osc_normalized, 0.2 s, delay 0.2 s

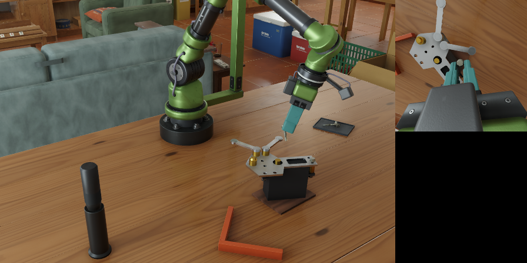R 382 60 170, -20 -18 -96, -64 77 -1, 14. Camera 1062 -653 647, -74 49 -46, 55 84 0

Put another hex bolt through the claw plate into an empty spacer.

[0.040, -0.169, -0.014, -0.059, 0.098, -0.193, 1.00]
